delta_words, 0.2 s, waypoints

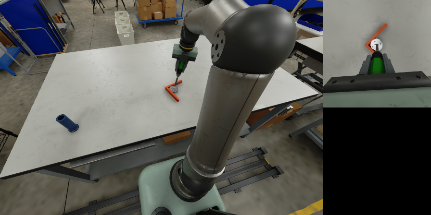R 98 388 550, -11 99 7, 99 11 -10, 27. Base. Camera 550, 0 80 60, 100 0 0

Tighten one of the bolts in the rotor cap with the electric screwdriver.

R up 2 away 12 tipnear 3 tipright 6 close 26 B500500500
